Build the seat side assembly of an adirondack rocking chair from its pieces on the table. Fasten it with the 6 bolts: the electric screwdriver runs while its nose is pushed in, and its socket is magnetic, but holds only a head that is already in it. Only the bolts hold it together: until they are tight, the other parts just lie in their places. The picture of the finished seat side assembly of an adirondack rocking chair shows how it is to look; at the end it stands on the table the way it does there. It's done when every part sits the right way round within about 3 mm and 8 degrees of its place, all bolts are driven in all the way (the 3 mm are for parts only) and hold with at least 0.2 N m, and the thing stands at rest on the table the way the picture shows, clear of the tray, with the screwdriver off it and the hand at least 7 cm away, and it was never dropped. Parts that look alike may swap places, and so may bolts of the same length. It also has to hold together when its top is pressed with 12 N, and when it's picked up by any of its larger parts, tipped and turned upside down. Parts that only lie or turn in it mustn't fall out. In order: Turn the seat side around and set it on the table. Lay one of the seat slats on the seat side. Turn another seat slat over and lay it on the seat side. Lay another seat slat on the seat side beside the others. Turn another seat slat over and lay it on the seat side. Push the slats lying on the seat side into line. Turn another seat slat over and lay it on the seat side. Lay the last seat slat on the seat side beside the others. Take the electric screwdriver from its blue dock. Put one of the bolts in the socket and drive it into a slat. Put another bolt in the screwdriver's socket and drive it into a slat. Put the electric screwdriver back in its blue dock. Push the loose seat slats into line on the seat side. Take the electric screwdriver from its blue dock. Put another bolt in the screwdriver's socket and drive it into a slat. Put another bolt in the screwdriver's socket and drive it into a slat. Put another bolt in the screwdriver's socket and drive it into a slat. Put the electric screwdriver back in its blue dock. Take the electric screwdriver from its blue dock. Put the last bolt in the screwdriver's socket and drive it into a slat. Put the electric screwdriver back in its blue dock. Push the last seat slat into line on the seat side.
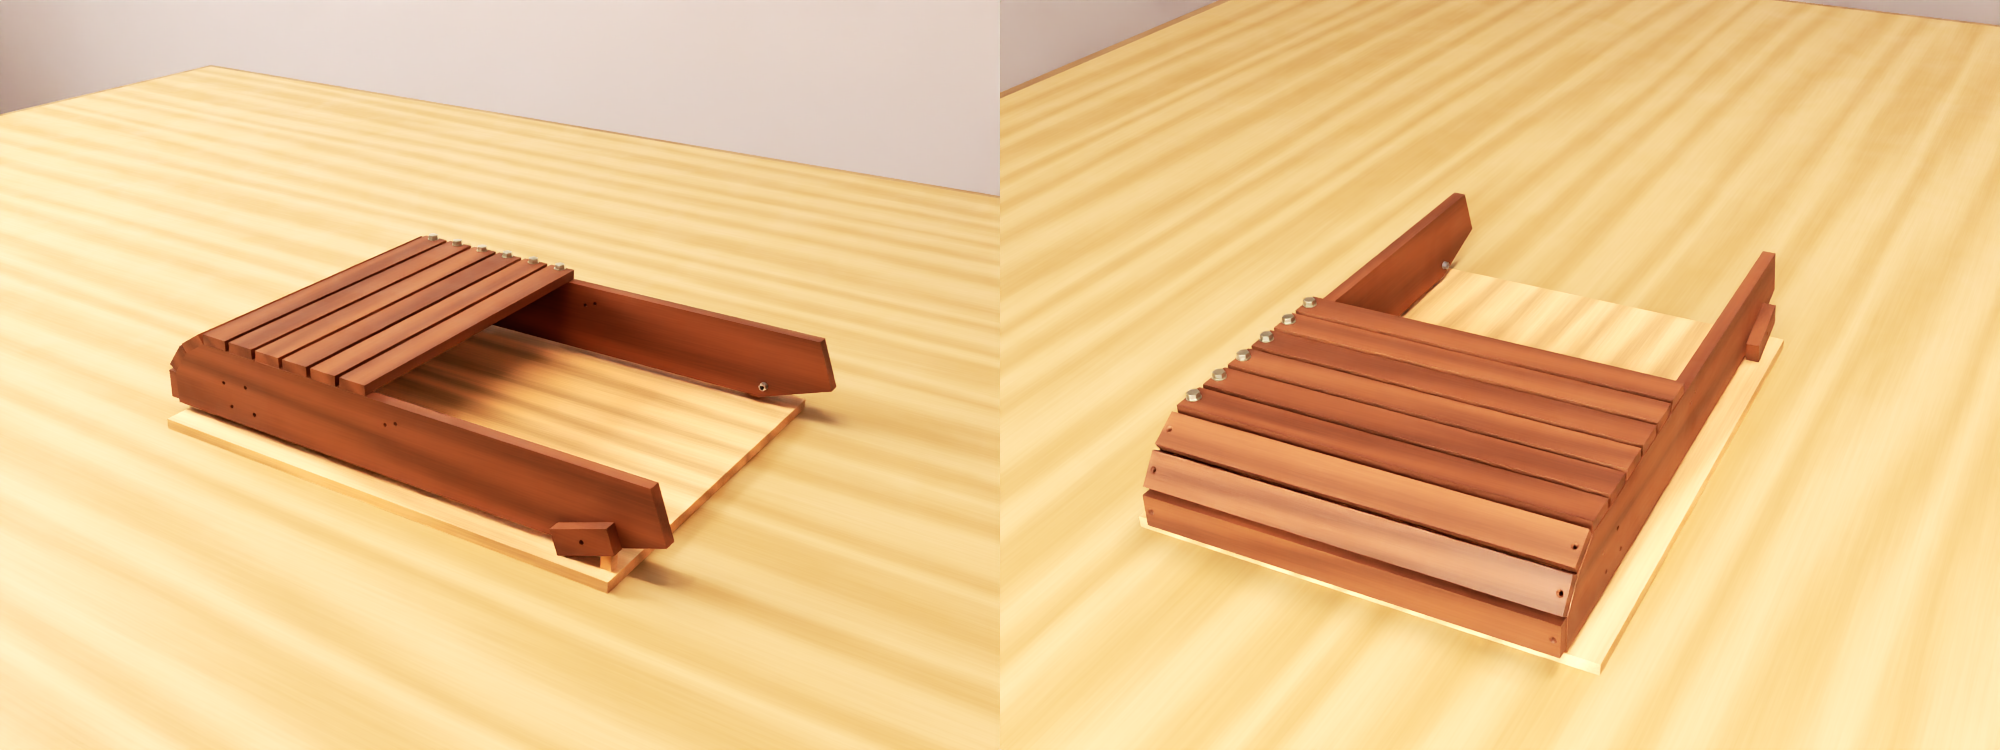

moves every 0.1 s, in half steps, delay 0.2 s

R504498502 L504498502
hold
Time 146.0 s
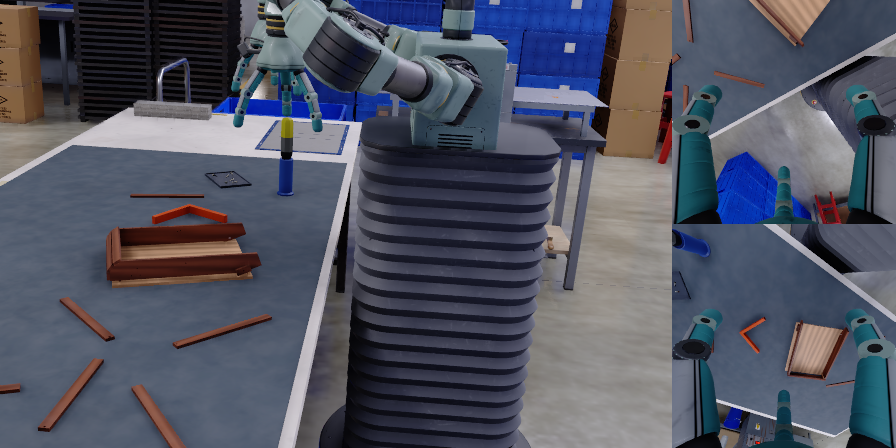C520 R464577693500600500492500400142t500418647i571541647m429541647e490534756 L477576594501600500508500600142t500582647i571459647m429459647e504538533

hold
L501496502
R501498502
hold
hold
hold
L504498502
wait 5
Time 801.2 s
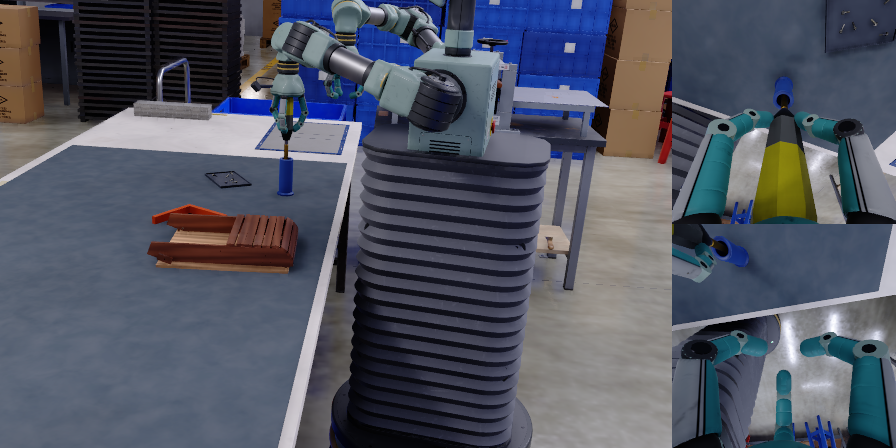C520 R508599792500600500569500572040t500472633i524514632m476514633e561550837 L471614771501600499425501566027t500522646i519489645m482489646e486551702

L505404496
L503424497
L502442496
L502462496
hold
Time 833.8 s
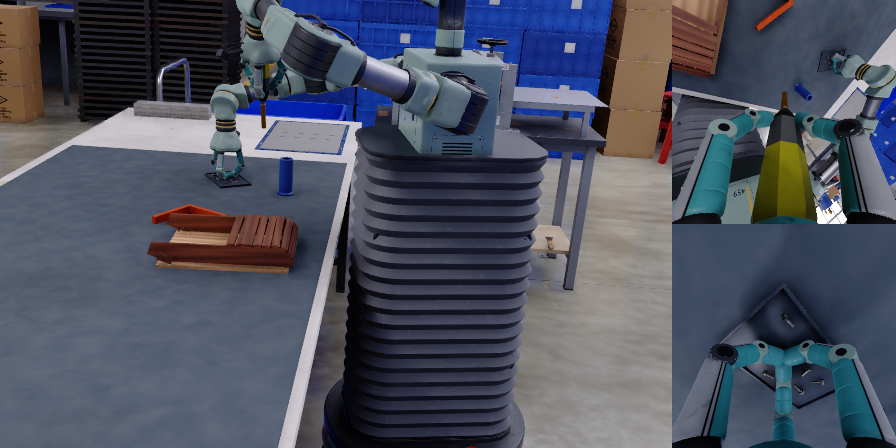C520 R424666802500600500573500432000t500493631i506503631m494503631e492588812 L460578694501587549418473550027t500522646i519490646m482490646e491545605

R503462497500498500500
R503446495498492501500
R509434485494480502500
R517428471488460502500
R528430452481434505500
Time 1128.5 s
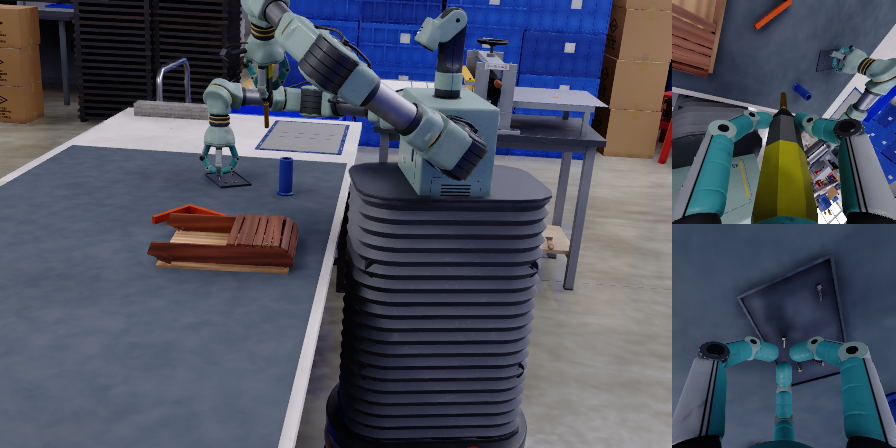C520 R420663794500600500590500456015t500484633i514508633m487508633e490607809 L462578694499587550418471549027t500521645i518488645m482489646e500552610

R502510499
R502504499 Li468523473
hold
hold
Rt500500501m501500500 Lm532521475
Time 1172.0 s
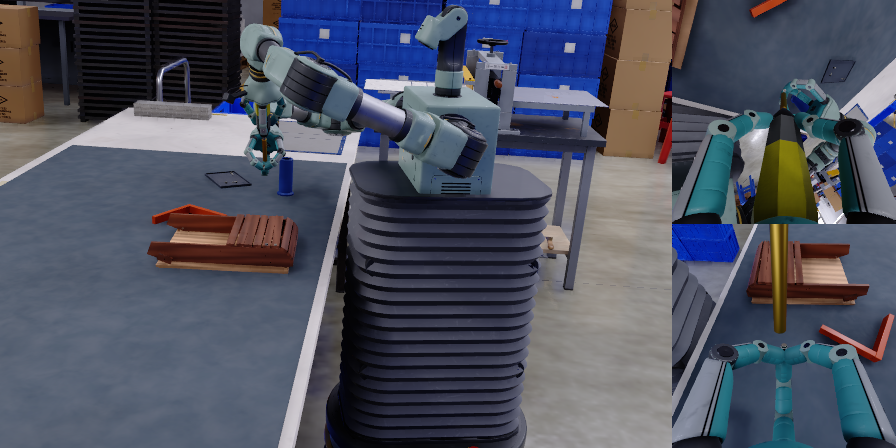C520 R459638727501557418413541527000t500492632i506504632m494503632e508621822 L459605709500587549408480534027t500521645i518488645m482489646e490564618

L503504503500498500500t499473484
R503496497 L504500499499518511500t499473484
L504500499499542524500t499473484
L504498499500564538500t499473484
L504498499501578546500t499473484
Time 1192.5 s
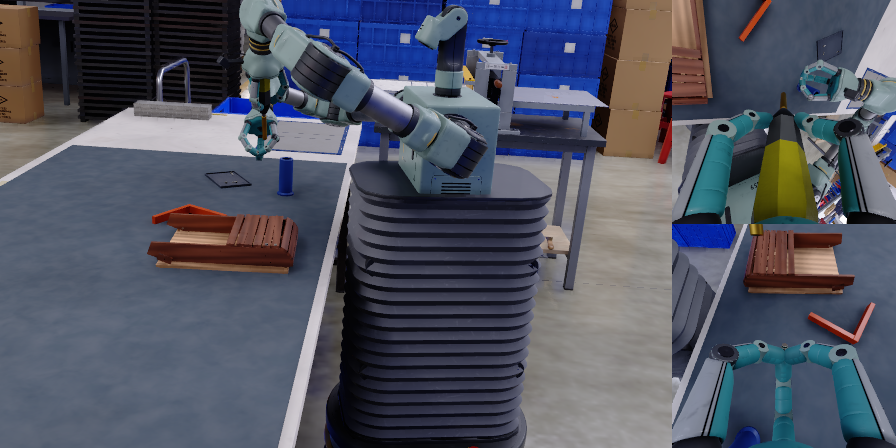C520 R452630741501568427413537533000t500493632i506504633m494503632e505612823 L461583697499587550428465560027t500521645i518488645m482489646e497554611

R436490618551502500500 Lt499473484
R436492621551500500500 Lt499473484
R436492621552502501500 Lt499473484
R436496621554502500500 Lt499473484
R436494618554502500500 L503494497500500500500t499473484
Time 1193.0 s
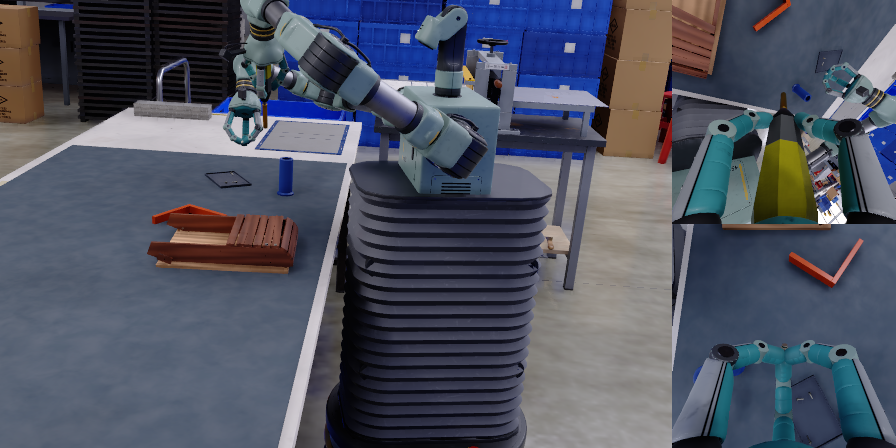C520 R439629766501588453414525544000t500493632i506504633m494503632e500599820 L461578694499587550418471548027t500521645i518488645m482489646e499551610

R440494610551502500500 Lt499473484
R450494594544500500500 Lt499473484
R459498577537500501500e473446463 Lt499473484
R468502565530500502500e479436465 Lt499473484
R469508561527500501500e483430463 Lt499473484
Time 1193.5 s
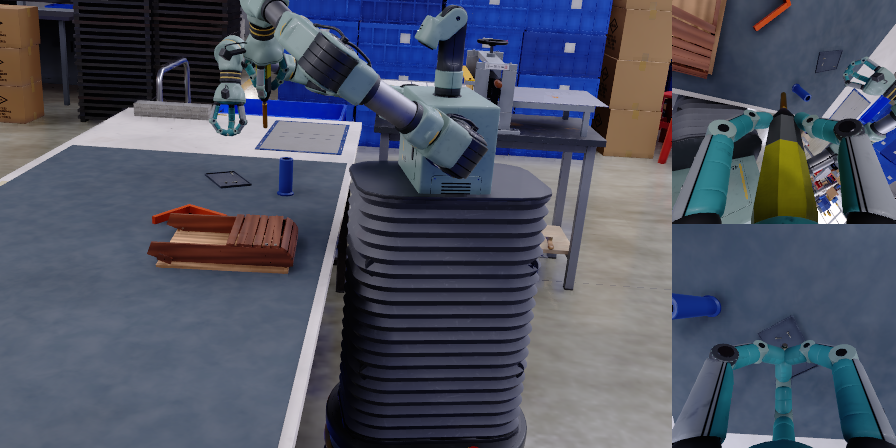C520 R427629787501598482414510550000t500493632i506504633m494503632e494587813 L461578694499587550417471548027t500521645i518488645m482489646e500551610

R472520561525502503500e483446463 Lt499473484
R476540553523502502500 Lt499473484e501498504
R483566539517500502500 Lt499473484
R490584523511500501500 Lt499473485
R498598510 Lt499473484m533522473
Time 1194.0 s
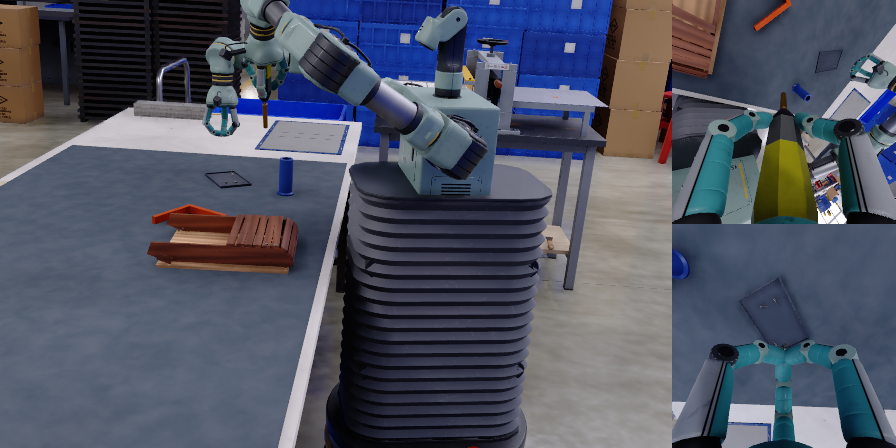C520 R421635799500600498414501552000t500493632i506504633m494503632e492578808 L461578694499587550417471548027t500521645i518488645m482489646e500551610

R501598502 Lt499473484
R504590499 Lt499473484
R504574499 Lt499473484
R504554499 Lt499473484
R503534497 Lt499473484
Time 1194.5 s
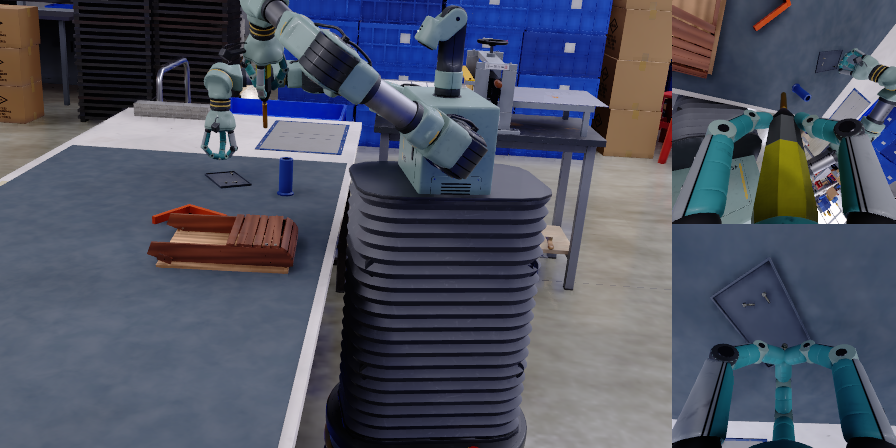C520 R420654800500600500414500551000t500493632i506504633m494503632e491588809 L461578694499587550417471548027t500521645i518488645m482489646e500550610

R503516497 Lt499473484
Lt499473484
Lt499473484
Lt499473484
Lt499473484
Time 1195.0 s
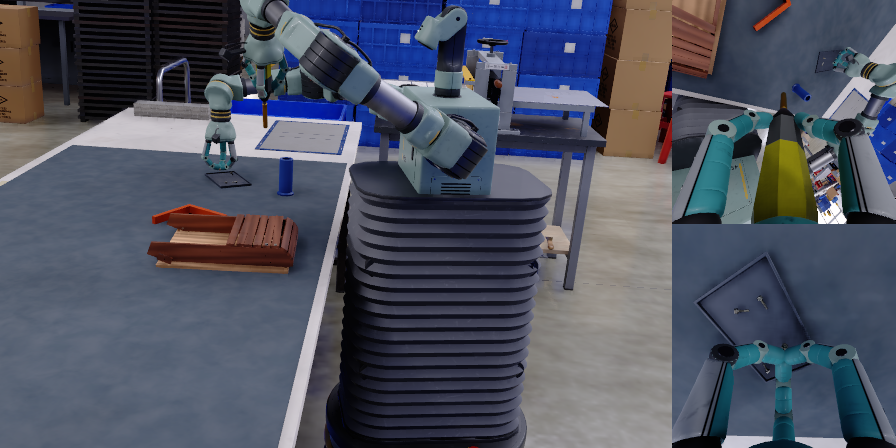C520 R420659800500600500414500551000t500493632i506504633m494503632e490590810 L461578694499587550417471548027t500521645i518488645m482489646e500550610

Lt499473484
Lt499473484
Lt499473484
Lt499473485
Lt499473485
R502498499 Lt499473484
R500502497 Lt499473484
R500508497 Lt499473484
R502512496 Lt499473485
R503516497 Lt499473485
R504518499 Lt499473484
R503518500 Lt499473484
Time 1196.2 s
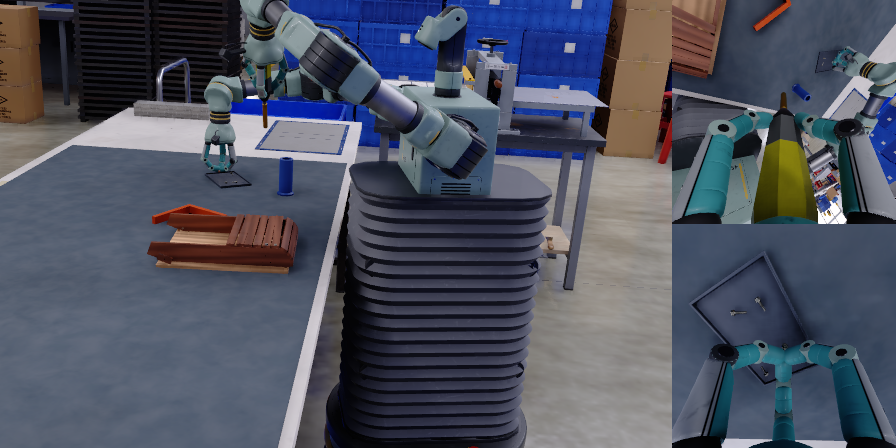C520 R420661800500600500414500551000t500493632i506504633m494503632e490592809 L461578694499587550417471548027t500521645i518488645m482489646e500550610

R503516500 Lt499473484
R504512499 Lt499473485
Lt499473485
R503502497 Lt499473485
Lt499473484
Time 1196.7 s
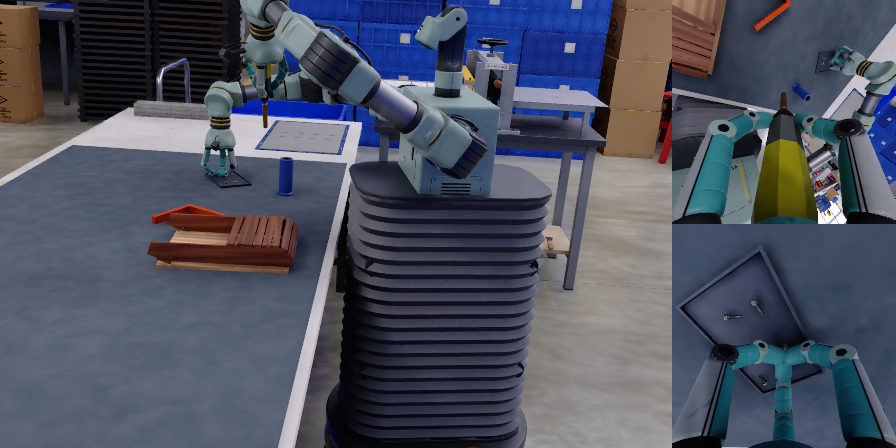C520 R420665800500600500414500552000t500493632i506504633m494503632e490594809 L461578694499587550417471548027t500521645i518488645m482489646e500550610

Lt499473484
R503496497 Lt499473484
Lt499473485
Lt499473485
Lt499473485
Lt499473484
Lt499473484
Rt500502499i497498498m503499499 Lt499473485
Rt500501500i500499500m501500500 Lt499473485
Rt500494500i505502500m495504500 Lt499473485i469521476
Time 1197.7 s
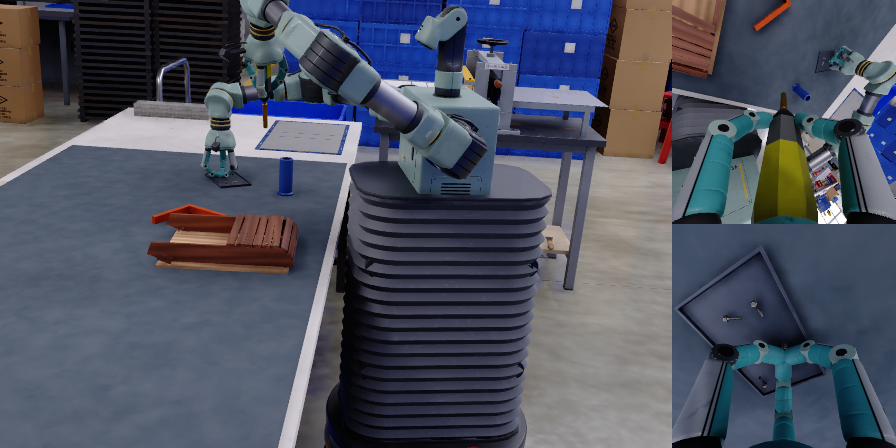C520 R420665800500600500414500551000t500493632i506504633m494503632e490594809 L461578694499587550417471548027t500521645i518488645m482489646e500550610

Rt500492500i507504500m493505500 Lt499473484
Lt499473484
Ri504502500 Lt499473485
Lt499473485
Lt499473485
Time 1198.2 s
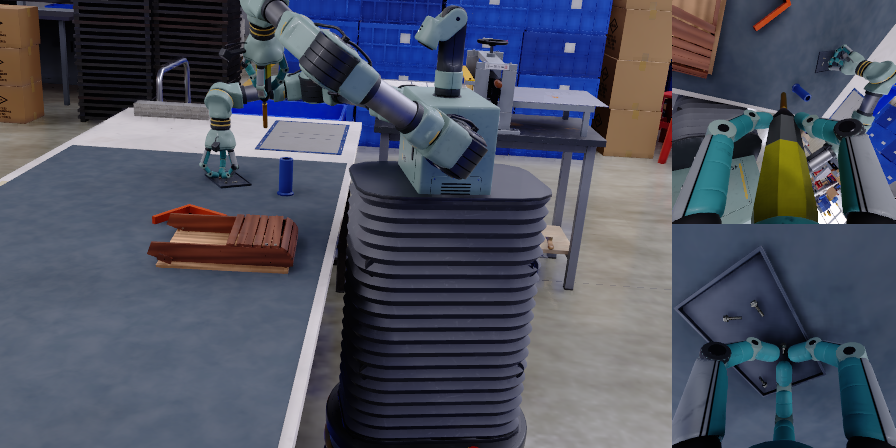C520 R420665800500600500414500551014t500485633i513508633m487507632e490594809 L461578694499587550417471548027t500521645i518488645m482489646e500550610

Lt499473484
Lt499473484
Lt499473485
R504492499 Lt499473485
R504484499 Lt499473485
R504466499 Lt499473484
R503448497 Lt499473484
R502432499 Lt499473485
R499426498 Lt499473485
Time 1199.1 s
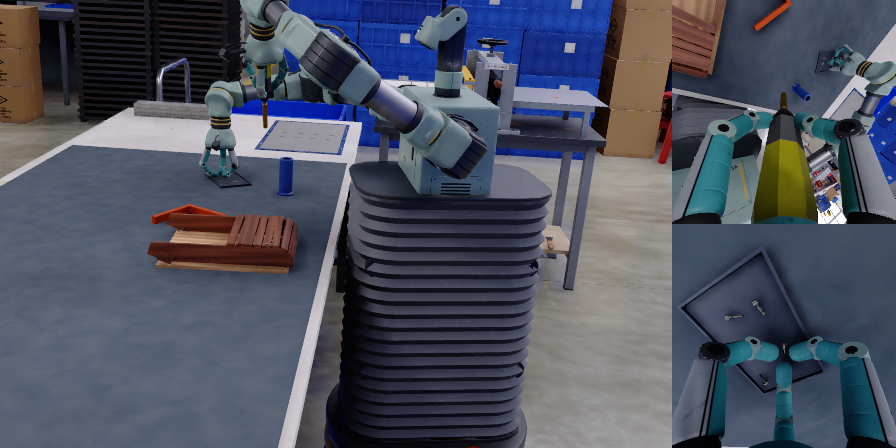C520 R420663800500600500414500551015t500485633i513508633m487508632e490592810 L461578694499587550417471548027t500521645i518488645m482489646e500550610

R500432497 Lt499473485
R503446497 Lt499473484
R505466496 Lt499473484
Lt499473485
Lt499473485
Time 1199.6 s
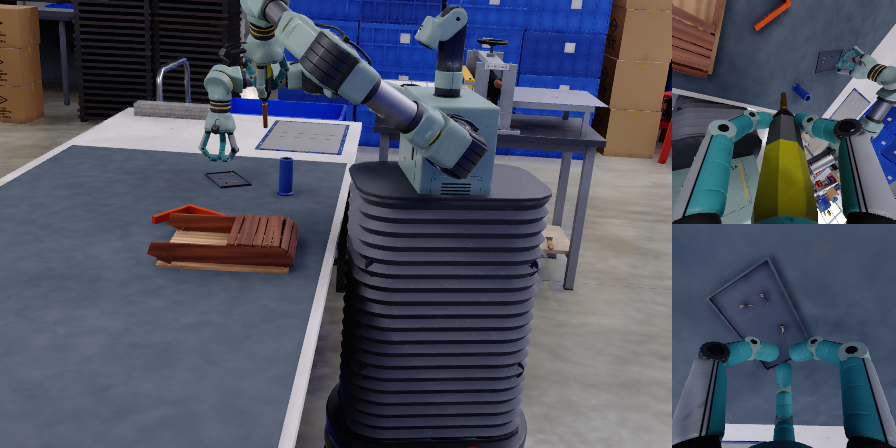C520 R420651800500600500414500552015t500485633i513508633m487508632e491586809 L461578694499587550417471548027t500521645i518488645m482489646e500550610

Lt499473485
Lt499473485
Lt499473484
Lt499473484
Lt499473485
Lt499473485
Lt499473485
Lt499473485
Lt499473485
Lt499473485
Lt499473485
Lt499473485
Lt499473485
Lt499473485
Lt499473485
Lt499473485
Lt499473485
Lt499473485
Lt499473485
Lt499473485
Lt499473485
Lt499473485
Lt499473485
Lt499473485
Lt499473485
Lt499473484
Lt499473484
Lt499473485
Lt499473485
Lt499473485
Lt499473485
Lt499473485
Lt499473485
Lt499473485
Lt499473485
Lt499473485
Lt499473485
Lt499473485
Lt499473485
Lt499473485
Lt499473485
Lt499473485
Lt499473485
Lt499473485
Lt499473485
Lt499473485
Lt499473485
Lt499473485
Lt499473485
Lt499473485
Lt499473485
Lt499473485
Lt499473485
Lt499473485
Lt499473485
Lt499473485
Lt499473485
Lt499473485
Lt499473485
Lt499473485
Lt499473485
Lt499473485
R503488497e492490491 L503488497t499473485
R503472497 L503472497t499473485e497478503
R502450499 L503452497t499473485e497458503
R503434500e492440493 L506434498t499473485e497440503
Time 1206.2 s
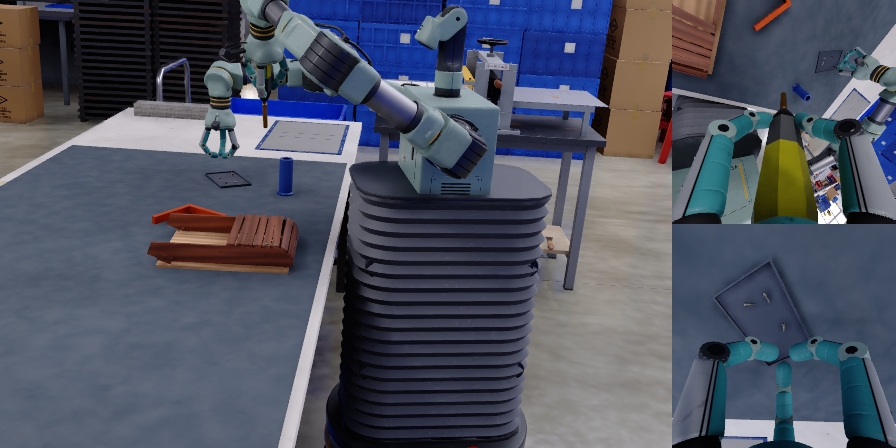C520 R420649800500600500414500552015t500485633i513508633m487508632e491584809 L461577694499587550417471548027t500521645i518488645m482489646e500550610

R504426499e492434493 L506426498t499473485e497430503
R504428499e492436493 L503428497t499473485e495430504
R503436497e492442493 L503436497t499473485e494438502
R503452497 L502452499t499473485
L503470497t499473485
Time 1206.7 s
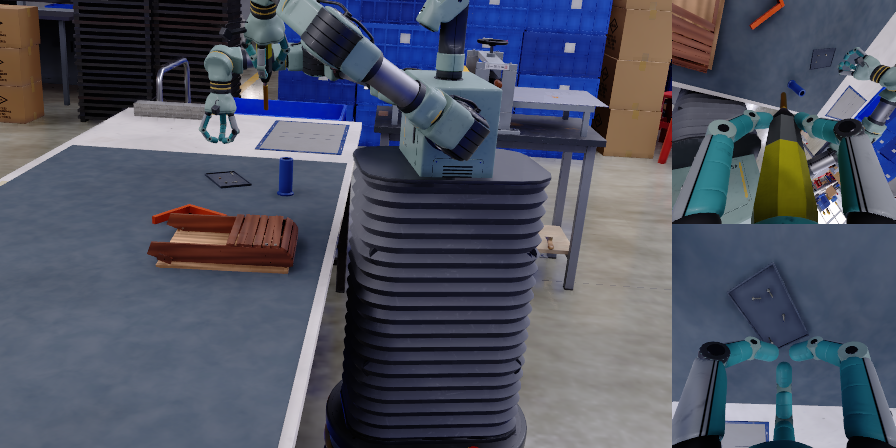C520 R420636800500600500414500552015t500485633i513508633m487508632e491571809 L461565694499587550417471548027t500521645i518488645m482489646e500537611

Lt499473485
Lt499473484
Lt499473485
Lt499473485
Lt499473485
Lt499473485
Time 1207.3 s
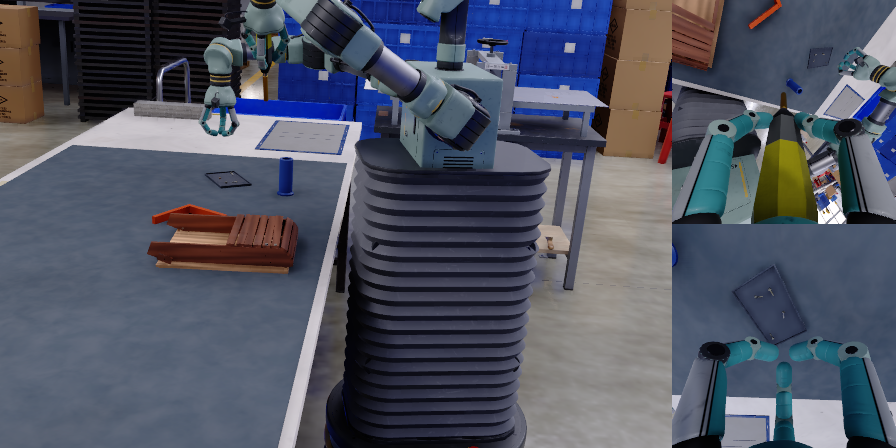C520 R420633800500600500414500551015t500485633i513508633m487508632e491569809 L461561694499587550417471548027t500521645i518488645m482489646e500534611

L503496497t499473485
Lt499473485
Lt499473485
Lt499473485
Lt499473485
Lt499473485
Lt499473485
Lt499473485
Lt499473485
Lt499473485
Lt499473485
Lt499473485
Lt499473485
Lt499473485
Lt499473485
Lt499473485
Lt499473485
Lt499473485
Lt499473485
Lt499473485
Lt499473485
Lt499473485
Lt499473485
Lt499473485
Lt499473485
Lt499473485
Lt499473485
Lt499473485
Lt499473485
Lt499473485
Lt499473485
Lt499473485
Lt499473485
Lt499473485
Lt499473485
Lt499473485
Lt499473485
Lt499473485
Lt499473485
Lt499473485
Lt499473485
Lt499473485
Lt499473485
Lt499473485
Lt499473484
Lt499473484
Lt499473485
Lt499473485
Lt499473485
Lt499473485
Lt499473485
Lt499473485
Lt499473485
Lt499473485
Lt499473485
Lt499473485
Lt499473485e488514504
Lt499473485e479528506
Lt499473485e472540507
Lt499473485e469544510
R507492497500502500500 L503498503497500500500t499473485
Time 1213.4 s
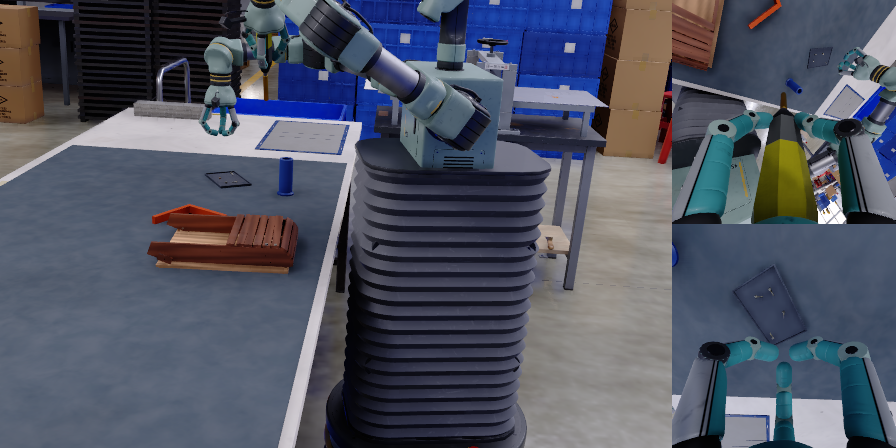C520 R420633800500600500414500551015t500485633i513508633m487508632e491569809 L461561694499587550418471549027t500521645i518488645m482489646e498537611

R517484492500504500500 L504504512494500499500t499473485e478522523
R533472484500512500500 L504514527490500500500t499473485
R553462473500524500500 L505530547484500500500t499473485
R572450462500540500500 L503546567477500500500t499473485
R593438453500558500500 L502560588470500501500t499473485
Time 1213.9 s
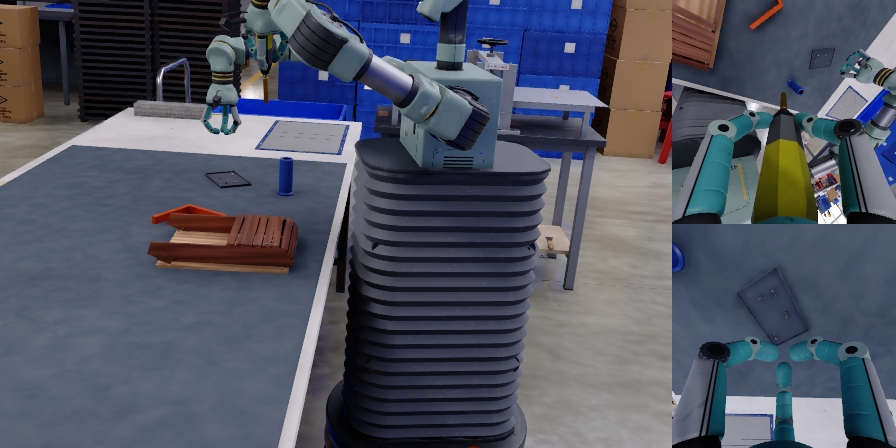C520 R424630799500600500417500556015t500485633i513508633m487508632e494567812 L461564698499589546417473550027t500521645i518488645m482489646e494541615

R606428447500572500500 L499572601464498501500t499473485
R615424445500582500500 L496578606462500500500t499473485
R617424444499588498500 L494582607462498500500t499473484
R617424441499590498500 L496580609462500500500t499473484
R617424438499592498500 L500574605463500502500t499473484
